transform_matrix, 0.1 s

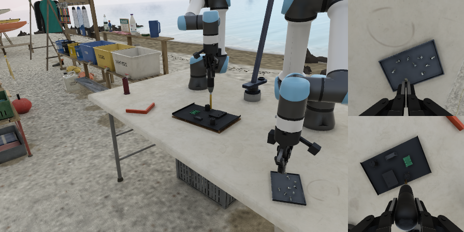R 322 -37 232, 0 1 -100, -26 -97 -1, 36. L 574 544 65, -1 -2 -100, 97 25 -1, 2. Camera 1263 898 590, -54 -73 -41, -79 61 -6
right matrix: 0.966 -0.259 0.003 0.322 -0.259 -0.966 0.006 -0.037 0.001 -0.006 -1.000 0.232; gripper: 0.036
left matrix: -0.247 0.969 -0.007 0.574 0.969 0.247 -0.020 0.544 -0.017 -0.012 -1.000 0.065; gripper: 0.002

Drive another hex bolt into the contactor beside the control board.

right matrix: 0.966 -0.259 0.001 0.321 -0.259 -0.966 -0.002 -0.037 0.001 0.001 -1.000 0.229; gripper: 0.021
left matrix: -0.397 0.917 -0.033 0.567 0.914 0.392 -0.109 0.524 -0.087 -0.074 -0.993 0.074; gripper: 0.000
